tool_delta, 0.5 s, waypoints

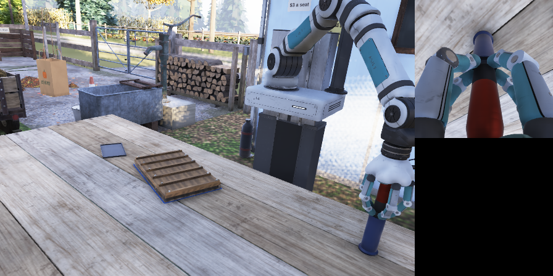R 458 408 648, 0 100 -2, -71 -1 -70, 24, tips 0 -21 146, 20 -6 147, 12 16 146, -11 15 146, -18 -6 146. Base. Camera 1293, 2 34 94, 100 -5 0

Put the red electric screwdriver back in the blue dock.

R500500500500500500531t500483500i518493498m509515499r489514500l484494500 B500500500
